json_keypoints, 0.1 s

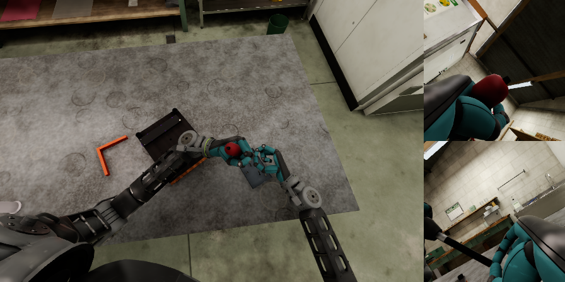R 437 -39 125, -9 97 -24, 93 17 34, 0, tips 18 41 105, 19 54 107, 7 45 62, -10 43 56. L 342 -30 287, -54 -82 19, -76 39 -51, 0, tips 35 -62 103, 20 -36 71, 6 -35 70, -9 -32 64. Base. Camera 211 22 740, 33 14 -93, 40 -92 0
{"right": {"points": [447.4, -155.6, 152.9, 427.5, -41.1, 121.3, 446.1, -37.8, 128.0], "thumb": [17.5, 41.0, 105.3], "index": [19.0, 53.7, 106.8], "middle": [6.9, 44.7, 62.5], "ring": [-10.1, 42.8, 55.5]}, "left": {"points": [406.9, 67.7, 264.6, 334.1, -26.6, 282.1, 349.4, -34.4, 292.4], "thumb": [35.3, -61.8, 103.4], "index": [19.8, -35.6, 70.6], "middle": [5.6, -34.6, 69.9], "ring": [-8.9, -31.6, 63.7]}, "base": [0.0, 0.0, 0.000]}

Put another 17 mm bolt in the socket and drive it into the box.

{"right": {"points": [430.0, -154.7, 146.6, 428.1, -36.9, 121.7, 446.5, -36.6, 129.6], "thumb": [18.8, 44.9, 103.2], "index": [20.2, 47.8, 104.1], "middle": [6.9, 44.7, 62.4], "ring": [-10.1, 42.9, 55.5]}, "left": {"points": [407.2, 67.1, 264.6, 334.0, -26.9, 282.2, 349.3, -34.7, 292.6], "thumb": [34.7, -63.8, 102.7], "index": [21.5, -45.7, 55.7], "middle": [5.2, -43.5, 57.9], "ring": [-9.2, -41.6, 54.8]}, "base": [-0.1, 0.0, 0.000]}
